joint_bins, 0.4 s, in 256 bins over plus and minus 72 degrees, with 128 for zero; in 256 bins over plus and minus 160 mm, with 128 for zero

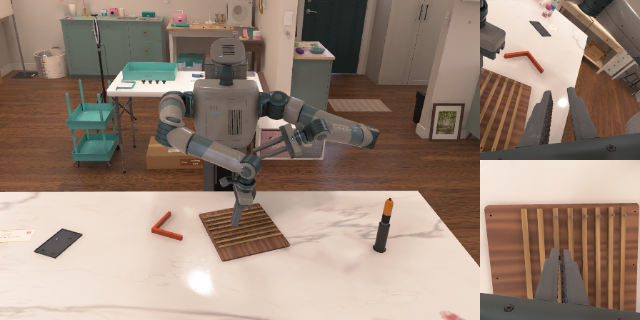R joints 97 1 -105 69 -76 91 147, 636 27 833, -12 -18 -98, -98 -13 14, 6. L joints 63 65 -50 129 -54 53 9, 448 122 1028, -1 -91 -42, -70 -29 65, 24. Torso joints 586. Base. Camera 1974 -41 1775, -89 5 -45, 5 100 3

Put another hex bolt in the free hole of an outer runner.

127 118 132 131 124 118 132 0 128 128 128 128 128 128 128 49 128 128 128 128
